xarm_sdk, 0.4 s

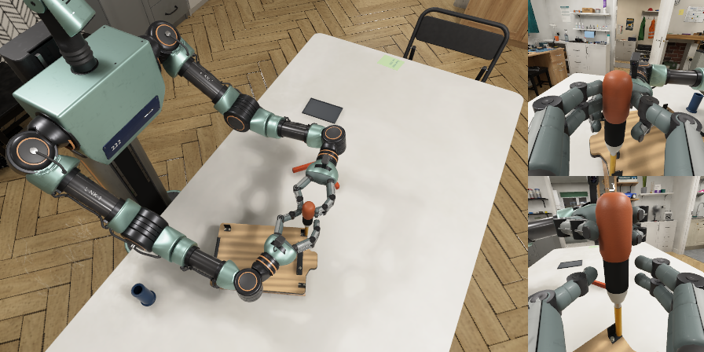R 672 36 217, 18 98 1, 98 -18 0, 43, tips 0 -31 145, 12 29 146, -12 30 147. L 675 49 267, 15 -99 -5, -99 -15 0, 27, tips 0 23 145, 12 -21 146, -12 -21 146. Base. Camera 831 -374 1088, -32 46 -83, 86 51 -5
right.set_servo_cartesian([672.5, 35.9, 217.3, -5.7, -89.3, -94.9])
right.set_gripper_position(291)
right.move_thumb(0.0, -30.5, 144.9)
right.move_index(11.5, 29.5, 146.4)
right.move_middle(-11.5, 29.9, 146.6)
left.set_servo_cartesian([674.7, 49.1, 266.7, -180.0, -87.2, -81.4])
left.set_gripper_position(184)
left.move_thumb(0.0, 23.4, 144.8)
left.move_index(11.5, -21.0, 145.8)
left.move_middle(-11.5, -20.8, 146.2)
base.move(0.0, 0.0, 0.0)

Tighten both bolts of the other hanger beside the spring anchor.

right.set_servo_cartesian([672.2, 36.1, 214.7, -3.2, -89.3, -97.3])
right.set_gripper_position(294)
right.move_thumb(0.0, -30.5, 145.0)
right.move_index(11.5, 30.3, 146.5)
right.move_middle(-11.5, 30.1, 146.7)
left.set_servo_cartesian([674.2, 48.9, 263.7, -180.7, -87.3, -80.7])
left.set_gripper_position(84)
left.move_thumb(0.0, -8.9, 128.6)
left.move_index(11.5, 3.2, 135.7)
left.move_middle(-11.5, 6.4, 134.6)
